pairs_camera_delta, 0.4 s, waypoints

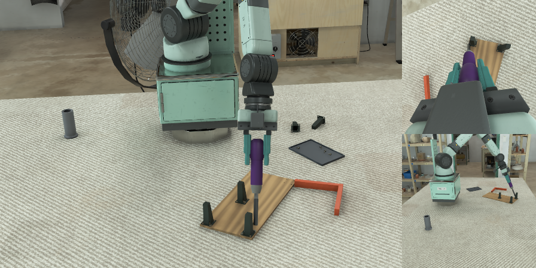R 137 64 1437, -2 100 -1, -99 -2 12, 35. Camera 840, -4 -91 -42

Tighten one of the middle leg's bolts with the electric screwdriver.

position x=+0 y=-1 z=+0 rotation rx=-0.1 ry=+0.0 rz=+0.0 grip=-10
